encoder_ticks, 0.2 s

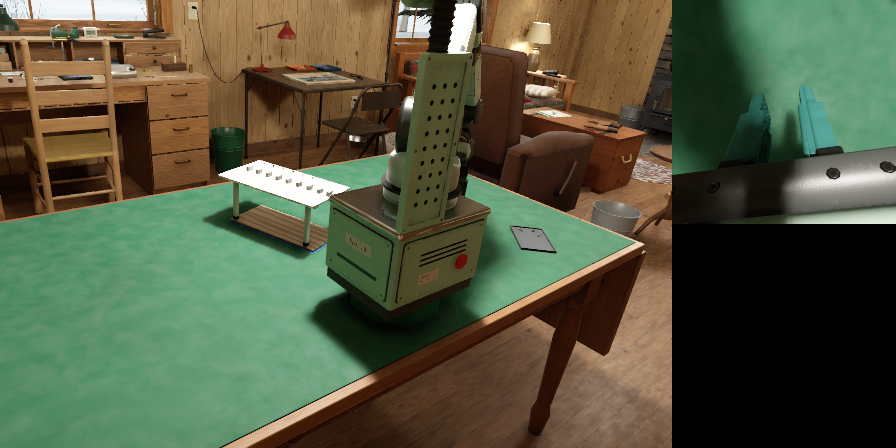R joints 54 50 -8 100 12 67 -6, 205 -339 907, -20 55 -81, 90 43 7, 28. Camera -661 738 1392, 69 -58 -42, -61 -79 8
2667,2616,1961,3185,2186,2807,1977,28

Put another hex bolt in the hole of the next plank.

2711,2597,1941,3201,2162,2718,1915,28
